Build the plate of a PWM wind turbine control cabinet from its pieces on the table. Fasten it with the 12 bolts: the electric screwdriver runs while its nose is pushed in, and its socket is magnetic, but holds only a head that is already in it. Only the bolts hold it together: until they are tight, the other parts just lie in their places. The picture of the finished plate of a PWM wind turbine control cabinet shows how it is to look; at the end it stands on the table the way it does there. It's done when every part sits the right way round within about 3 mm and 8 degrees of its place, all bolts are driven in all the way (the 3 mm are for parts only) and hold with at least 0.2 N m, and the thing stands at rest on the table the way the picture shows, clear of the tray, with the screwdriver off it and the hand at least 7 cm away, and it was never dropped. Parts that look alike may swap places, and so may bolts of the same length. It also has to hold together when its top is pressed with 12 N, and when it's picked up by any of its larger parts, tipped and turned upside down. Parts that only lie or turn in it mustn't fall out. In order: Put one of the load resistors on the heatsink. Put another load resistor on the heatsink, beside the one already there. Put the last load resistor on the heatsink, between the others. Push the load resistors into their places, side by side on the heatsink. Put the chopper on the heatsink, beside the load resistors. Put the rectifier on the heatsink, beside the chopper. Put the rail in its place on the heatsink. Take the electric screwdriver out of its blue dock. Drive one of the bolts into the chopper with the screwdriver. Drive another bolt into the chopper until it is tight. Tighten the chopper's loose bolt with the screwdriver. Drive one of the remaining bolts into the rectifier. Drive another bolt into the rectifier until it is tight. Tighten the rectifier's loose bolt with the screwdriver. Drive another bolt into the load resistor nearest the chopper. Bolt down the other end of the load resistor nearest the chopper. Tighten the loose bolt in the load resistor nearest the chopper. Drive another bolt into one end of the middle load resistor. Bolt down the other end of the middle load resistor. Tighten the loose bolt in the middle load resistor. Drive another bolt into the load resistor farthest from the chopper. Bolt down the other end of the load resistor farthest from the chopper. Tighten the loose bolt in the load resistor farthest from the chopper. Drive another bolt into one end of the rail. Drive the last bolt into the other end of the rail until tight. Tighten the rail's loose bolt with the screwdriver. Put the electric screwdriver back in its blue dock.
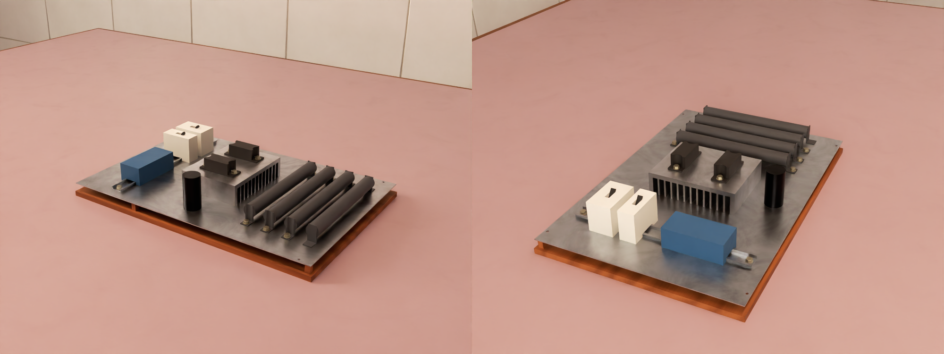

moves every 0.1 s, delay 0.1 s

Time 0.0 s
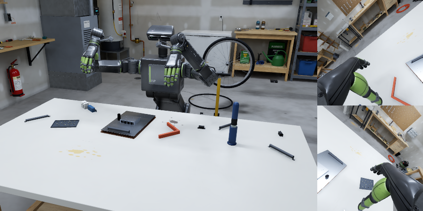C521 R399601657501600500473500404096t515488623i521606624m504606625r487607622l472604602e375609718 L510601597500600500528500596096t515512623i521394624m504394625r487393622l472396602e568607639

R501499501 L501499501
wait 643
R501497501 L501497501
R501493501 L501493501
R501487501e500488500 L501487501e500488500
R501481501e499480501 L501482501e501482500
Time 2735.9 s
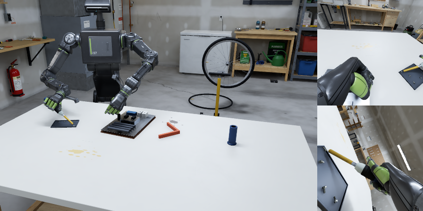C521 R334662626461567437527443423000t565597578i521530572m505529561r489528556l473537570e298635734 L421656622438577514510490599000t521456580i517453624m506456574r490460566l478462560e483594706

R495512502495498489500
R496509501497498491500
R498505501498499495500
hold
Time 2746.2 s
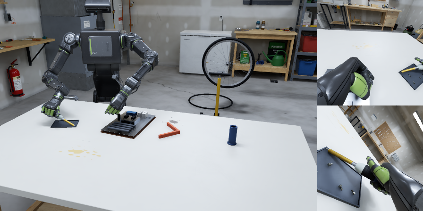C521 R334673629473589464498463407000t565596578i521530571m505528561r489528556l473537570e302636731 L421656622438577514510489599000t521456580i517453624m506456574r490460566l478462560e483594706

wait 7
R500499500
hold
hold
hold
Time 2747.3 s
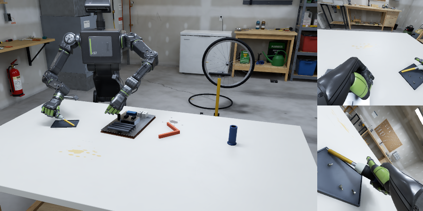C521 R334673630474590466497464407000t565596578i521530571m505528561r489528556l473537570e302636731 L421656622438577514510490599000t521456580i517453624m506456574r490460566l478462560e483594706

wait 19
R500498501
R499496503
R498495504
R498495503
R497493502
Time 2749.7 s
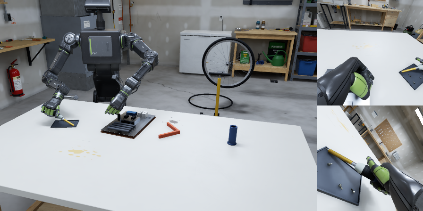C521 R334673630473590466497464407000t565596578i521530571m505529561r489528556l473537570e302636731 L421656622438577514510489599000t521456580i517453624m506456574r490460566l478462560e483594706

R494490503
R493490503
hold
hold
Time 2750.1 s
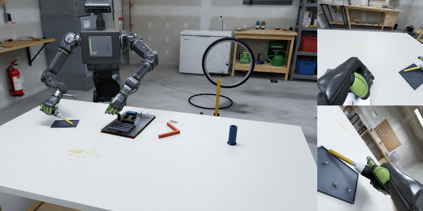C521 R331670631472590466497464407000t565596578i521530571m505529561r489528556l473537570e300635732 L421656622438577514510490599000t521456580i517453624m506456574r490460566l478462560e483594706

R501497501
hold
hold
hold
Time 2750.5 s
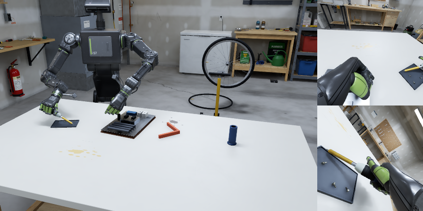C521 R331670631472590466497464407000t565596578i521530571m505529561r489528556l473537570e299635732 L421656622438577514510490599000t521456580i517453624m506456574r490460566l478462560e483594706

hold
hold
hold
hold
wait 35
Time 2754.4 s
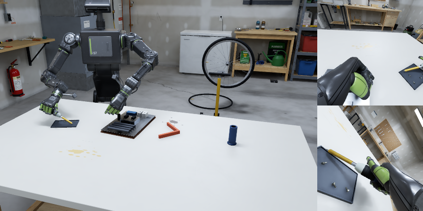C521 R331670631472590466497464407000t565596578i521530571m505529561r489528556l473537570e299635732 L421656622438577514510490599000t521456580i517453624m506456574r490460566l478462560e483594706

hold
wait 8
R500497501
R500489499500499502500
R499479495500497505500
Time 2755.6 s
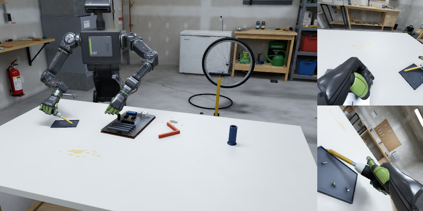C521 R331669631472590467497464407000t565596578i521530571m505529561r489528556l473537570e299635732 L421656622438577514510490599000t521456580i517453624m506456574r490460566l478462560e483594706

R499473491500495508500
R499471488500494512500
R500471486500493514500
R502473485500493514500
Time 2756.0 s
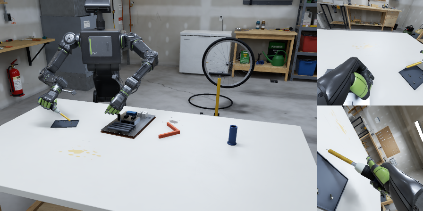C521 R330658626461585464510464407000t565596578i521530571m505529561r489528556l473537570e299631727 L421656622438577514510490599000t521456580i517453624m506456574r490460566l478462560e483594706

R503474485500493515500e502484480
R505474486500493515500
R505475487500493515500
R507477487500492514500
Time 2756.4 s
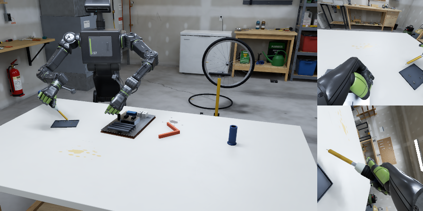C521 R331647619447574459527469409000t565596578i521530571m505529561r489528556l473537570e299625719 L421656622438577514510490599000t521456580i517453624m506456574r490460566l478462560e483594706

R507477487500492514500
R508477487500492515500
R509479488500492515500
R510480488500493514500
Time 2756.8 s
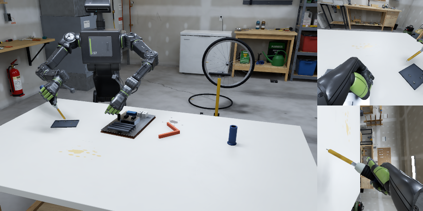C521 R333638612437560452544477413000t565596578i521530571m505529561r489528556l473537570e301620713 L421656622438577514510490599000t521456580i517453624m506456574r490460566l478462560e483594707

R510481489500493514500
R511483489500492515500
R512485490500492515500
R513486491500493514500
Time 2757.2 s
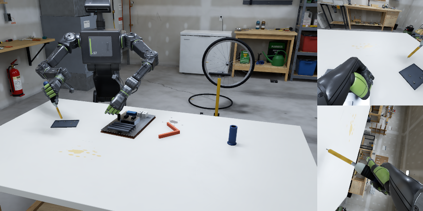C521 R338630606430545444558489419000t565596578i521530571m505529561r489528556l473537570e304615707 L421656622438577514510490599000t521456580i517453624m506456574r490460566l478462560e483594707

R513487491500493513500
R513488492500493512500
R511490495501495510500
R508492497501496507500
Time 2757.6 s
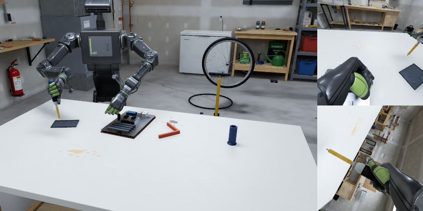C521 R343625602428530437566501425000t565596578i521530571m505529561r489528556l473537570e308611703 L421656622438577514510490599000t521456580i517453624m506456574r490460566l478462560e483594707

R504495499500498503500
R501497500500499501500
hold
hold
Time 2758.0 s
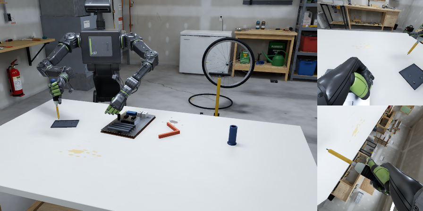C521 R345623601429526435568505427000t565596578i521530571m505529561r489528556l473537570e309610702 L421656622438577514510490599000t521456580i517453624m506456574r490460566l478462560e483594707

hold
hold
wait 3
B501504506
B505515519
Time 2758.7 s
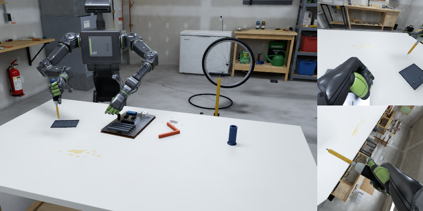C521 R345623601429527435568505427000t565596578i521530571m505529561r489528556l473537570e309610702 L421656622438577514510490599000t521456580i517453624m506456574r490460566l478462560e483594707

B509528536
B511539550
B513548561
B514552566
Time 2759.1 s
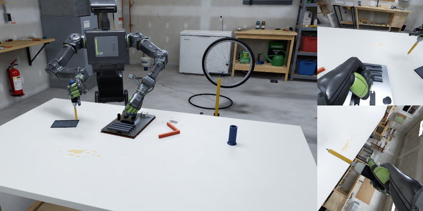C521 R380624593437527427577505436000t565596578i521530571m505529561r489528556l473537570e329610692 L453656624437577507498489599000t521456580i517453624m506456574r490460566l478462560e501594714

B514552567
B513548561
B511541552
B509530539
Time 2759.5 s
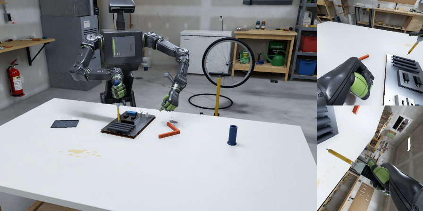C521 R440623592452526416587505452000t565596578i521530571m505529561r489528556l473537570e369610678 L505656635436577494479489597000t521456580i517453624m506456574r490460566l478462560e535594733

B505517522
hold
hold
hold
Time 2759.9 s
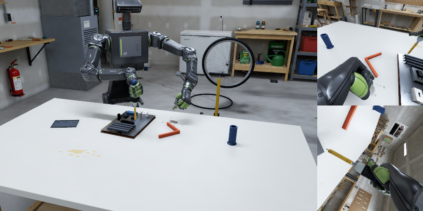C521 R456623593457526414590505457000t565596578i521530571m505529561r489528556l473537570e385610674 L519656641437577491473490596000t521456580i517453624m506456574r490460566l478462560e547594742

hold
hold
hold
R500498502
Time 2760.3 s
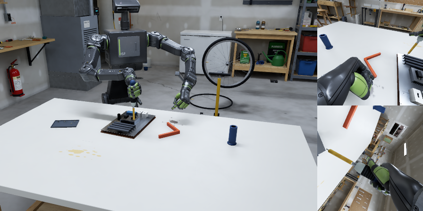C521 R455623593457527414590505457000t565596578i521530571m505529561r489528556l473537570e385610674 L519656640437577491473489596000t521456580i517453624m506456574r490460566l478462560e546594742

hold
hold
hold
hold
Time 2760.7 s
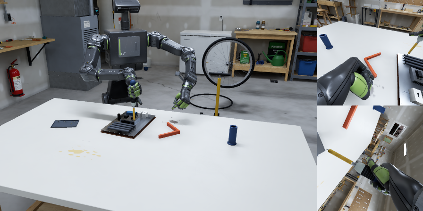C521 R455623593457527414590505457000t565596578i521530571m505529561r489528556l473537570e385610674 L519656640437577491473490596000t521456580i517453624m506456574r490460566l478462560e547594742

hold
hold
hold
hold
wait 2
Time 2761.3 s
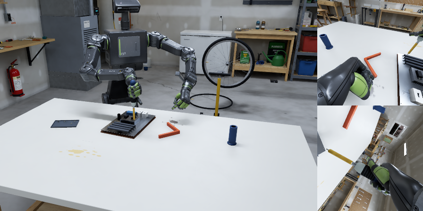C521 R455623593457527414590505457000t565596578i521530571m505529561r489528556l473537570e385610674 L519656640437577491473490596000t521456580i517453624m506456574r490460566l478462560e546594742

hold
hold
hold
hold
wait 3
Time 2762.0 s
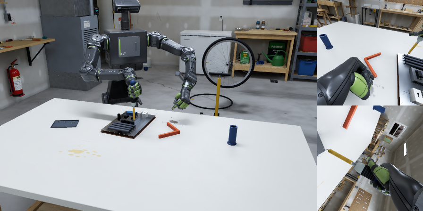C521 R455623593457527414590505457000t565596578i521530571m505529561r489528556l473537570e385610674 L519656640437577491473490596000t521456580i517453624m506456574r490460566l478462560e546594742

hold
hold
hold
hold
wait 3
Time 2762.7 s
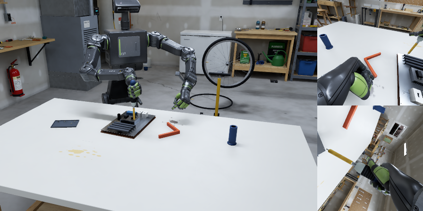C521 R455623593457527414590505457000t565596578i521530571m505529561r489528556l473537570e385610674 L519656640437577491473490596000t521456580i517453624m506456574r490460566l478462560e546594742

R499499502
R499500503500501500500
R498508503
R498517503500501500500
R498519502
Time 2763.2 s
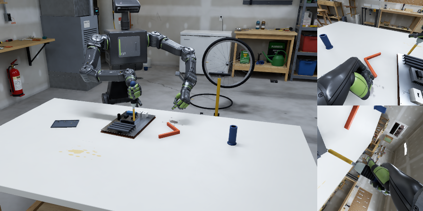C521 R455626594456526414590505456000t565596578i521530571m505529561r489528556l473537570e386611675 L519656640437577491473490596000t521456580i517453624m506456574r490460566l478462560e546594742

R499515502
R499511501
R500508502
R500504502
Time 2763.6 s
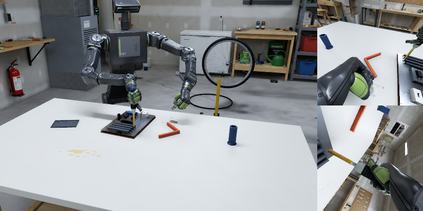C521 R455633594456526414589505455000t565596578i521530571m505529561r489528556l473537570e386614677 L519656640437577491473490596000t521456580i517453624m506456574r490460566l478462560e546594742

hold
hold
hold
hold
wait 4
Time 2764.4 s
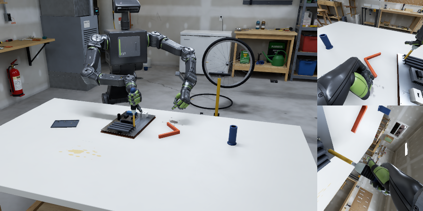C521 R455634594456526414589505455000t565596578i521530571m505529561r489528556l473537570e386615677 L519656640437577491473490596000t521456580i517453624m506456574r490460566l478462560e546594742

hold
hold
hold
hold
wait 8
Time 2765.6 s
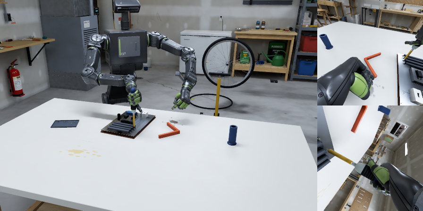C521 R455634594456526414589505455000t565596578i521530571m505529561r489528556l473537570e386615677 L519656640437577491473490596000t521456580i517453624m506456574r490460566l478462560e546594742

hold
hold
hold
hold
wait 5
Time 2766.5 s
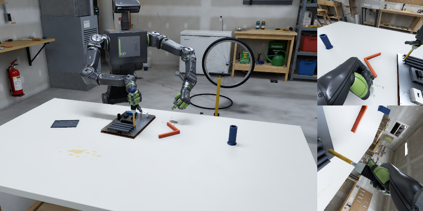C521 R455634594456526414589505455000t565596578i521530571m505529561r489528556l473537570e386615677 L519656640437577491473490596000t521456580i517453624m506456574r490460566l478462560e546594742

hold
hold
hold
hold
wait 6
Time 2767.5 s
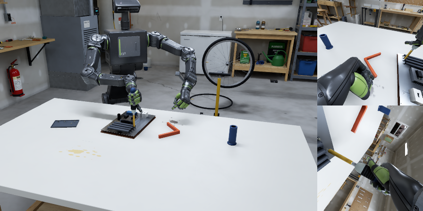C521 R455634594456526414589505455000t565596578i521530571m505529561r489528556l473537570e386615677 L519656640437577491473490596000t521456580i517453624m506456574r490460566l478462560e546594742

hold
hold
hold
hold
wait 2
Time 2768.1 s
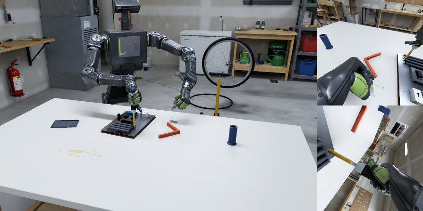C521 R455634594456526414589505455000t565596578i521530571m505529561r489528556l473537570e386615677 L519656640437577491473490596000t521456580i517453624m506456574r490460566l478462560e546594742

hold
hold
hold
hold
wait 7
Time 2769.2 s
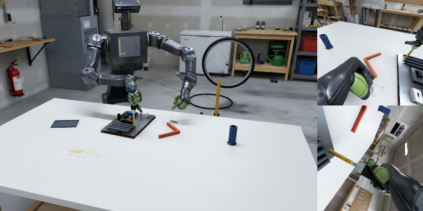C521 R455634594456526414589505455000t565596578i521530571m505529561r489528556l473537570e386615677 L519656640437577491473490596000t521456580i517453624m506456574r490460566l478462560e546594742

hold
hold
hold
hold
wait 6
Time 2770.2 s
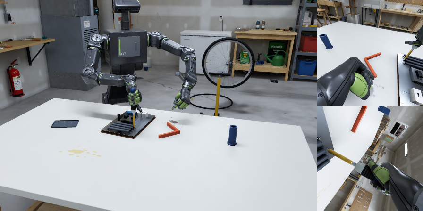C521 R455634594456526414589505455000t565596578i521530571m505529561r489528556l473537570e386615677 L519656640437577491473490596000t521456580i517453624m506456574r490460566l478462560e546594742

hold
hold
hold
hold
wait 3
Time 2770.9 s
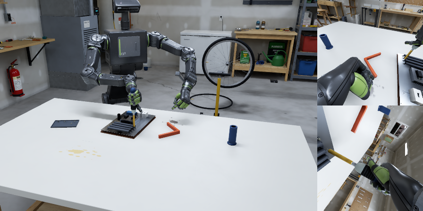C521 R455634594456526414589505455000t565596578i521530571m505529561r489528556l473537570e386615677 L519656640437577491473490596000t521456580i517453624m506456574r490460566l478462560e546594742

hold
hold
hold
hold
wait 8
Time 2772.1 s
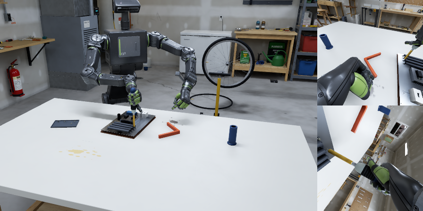C521 R455634594456526414589505455000t565596578i521530571m505529561r489528556l473537570e386615677 L519656640437577491473490596000t521456580i517453624m506456574r490460566l478462560e546594742

hold
hold
hold
hold
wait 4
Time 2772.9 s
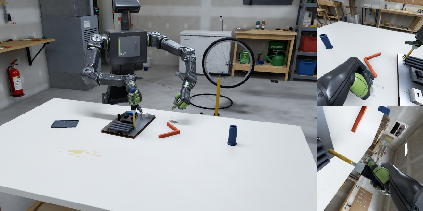C521 R455634594456526414589505455000t565596578i521530571m505529561r489528556l473537570e386615677 L519656640437577491473490596000t521456580i517453624m506456574r490460566l478462560e546594742

hold
hold
hold
hold
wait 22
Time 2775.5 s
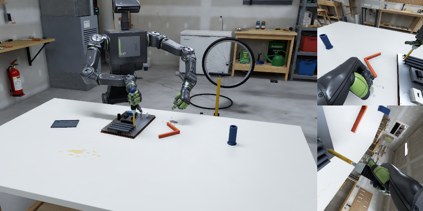C521 R455634594456526414589505455000t565596578i521530571m505529561r489528556l473537570e386615677 L519656640437577491473490596000t521456580i517453624m506456574r490460566l478462560e546594742

hold
hold
hold
hold
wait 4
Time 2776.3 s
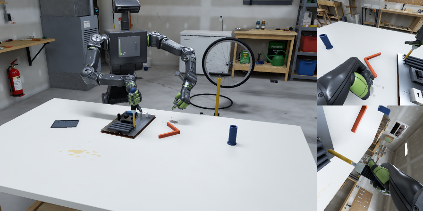C521 R455634594456526414589505455000t565596578i521530571m505529561r489528556l473537570e386615677 L519656640437577491473490596000t521456580i517453624m506456574r490460566l478462560e546594742

hold
hold
hold
hold
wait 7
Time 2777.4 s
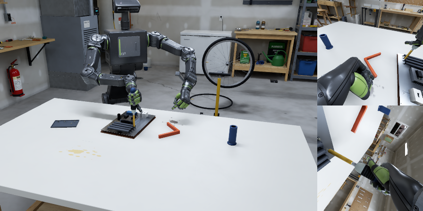C521 R455634594456526414589505455000t565596578i521530571m505529561r489528556l473537570e386615677 L519656640437577491473490596000t521456580i517453624m506456574r490460566l478462560e546594742

hold
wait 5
R499501500500501499500
R499505499
R499506500
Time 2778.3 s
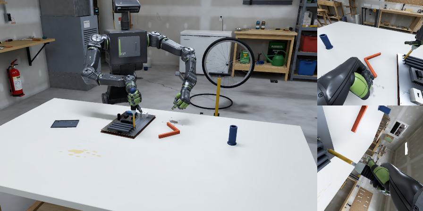C521 R455635594455526415589505455000t565596578i521530571m505529561r489528556l473537570e387615677 L519656640437577491473490596000t521456580i517453624m506456574r490460566l478462560e546594742

R500504501
R500502502
R499501502
hold
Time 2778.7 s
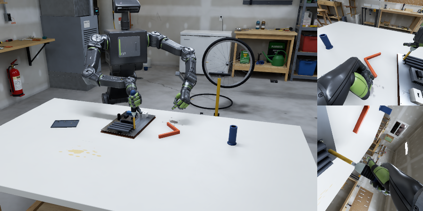C521 R455637594455526415589505455000t565596578i521530571m505529561r489528556l473537570e387616678 L519656640437577491473490596000t521456580i517453624m506456574r490460566l478462560e546594742

hold
hold
hold
hold
hold
hold
hold
hold
R500499501
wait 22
R499498501
R498498501
hold
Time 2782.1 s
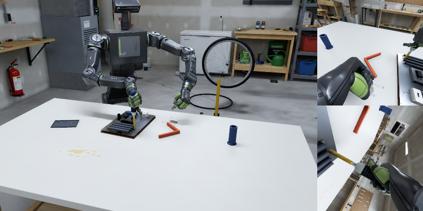C521 R455638594455526415589505455000t565597578i521530571m505529561r489528556l473537570e387616678 L519656640437577491473490596000t521456580i517453624m506456574r490460566l478462560e546594742

R498498501
R498498502
hold
R499498501
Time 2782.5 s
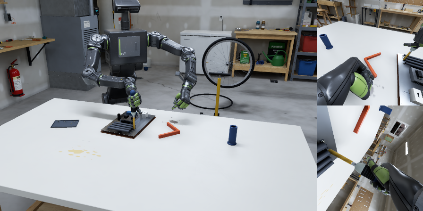C521 R454638594455526415589505455000t565597578i521530571m505529561r489528556l473537570e387616678 L519656640437577491473490596000t521456580i517453624m506456574r490460566l478462560e546594742

hold
R499499500
hold
R500498501
hold
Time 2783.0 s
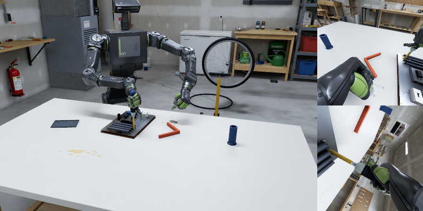C521 R454638594455526415589505455000t565597578i521530571m505529561r489528556l473537570e387616678 L519656640437577491473490596000t521456580i517453624m506456574r490460566l478462560e546594742

R501498502
hold
R500498502
R499498502
R498498502
